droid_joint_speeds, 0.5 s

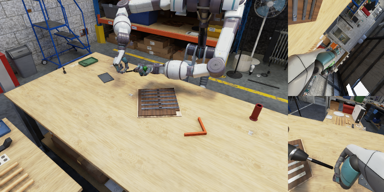R joints 42 81 -46 117 57 -53 71, 565 -421 139, -11 33 -94, 89 -38 -24, 0, tips 24 50 133, 28 64 135, 9 55 83. L joints 63 4 -94 87 -71 -82 -94, 628 -252 295, 44 -26 86, -90 -6 43, 0, tips 86 -117 98, 31 -58 102, 7 -52 93. Torso joints 519. Base. Camera 1591 313 844, -70 -39 -60, -47 88 -3

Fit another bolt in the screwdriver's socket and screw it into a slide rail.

[-0.01, 0.01, 0.00, 0.00, 0.00, 0.02, 0.00, 1.00, 0.000, 0.000, 0.000, 0.000, 0.000, 0.000, 0.000, 0.000, 0.000, 0.00, 0.00, 0.00, 0.00, 0.00, 0.00, 0.00, 1.00, 0.000, 0.000, 0.000, 0.000, 0.000, 0.000, 0.000, 0.000, 0.000, 0.000, 0.000, 0.000, 0.000]
